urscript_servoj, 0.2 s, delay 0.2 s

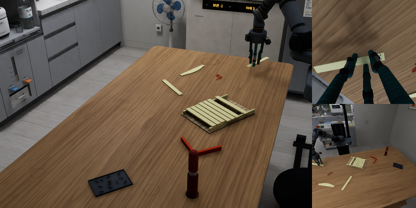R joints 24 25 40 100 -12 46 -66, 460 -357 65, 0 0 -100, -8 100 0, 36. Torso joints 704. Base. Camera 183 1760 945, 35 -80 -49, -92 -39 -2
servoj([0.4110, 0.4430, 0.7035, 1.7456, -0.2110, 0.8015, -1.1441])
rq_move(184)
set_torso([0.704])
set_base([0.000, 0.000, 0.0000])

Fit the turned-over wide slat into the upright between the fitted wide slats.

servoj([0.3014, 0.4351, 0.5356, 2.0019, -0.1796, 0.7082, -1.2233])
rq_move(194)
